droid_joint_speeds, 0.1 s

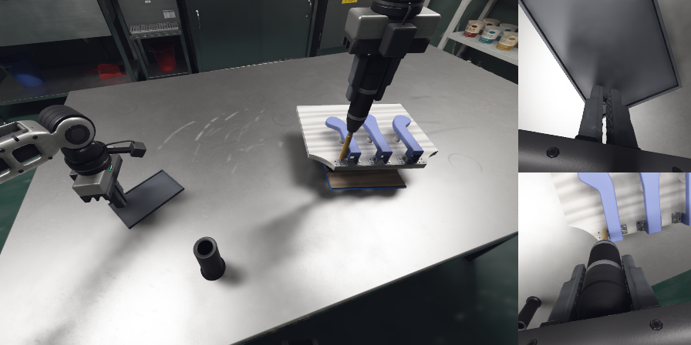R joints 106 43 -92 88 102 -100 48, 483 -218 1011, -1 0 -100, -3 -100 0, 37. L joints 60 54 -72 94 72 -86 134, 454 294 776, -1 2 -100, -100 -10 0, 6. Torso joints 349. Base. Head -4 48. Camera 119 -6 1221, 67 -5 -74, -7 -100 0

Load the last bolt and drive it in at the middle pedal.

[-0.01, 0.00, 0.00, 0.01, -0.01, 0.01, 0.01, 0.76, 0.00, 0.00, 0.00, 0.00, 0.00, 0.00, 0.00, 1.00, 0.000, 0.000, 0.000, 0.00, 0.00, 0.00]
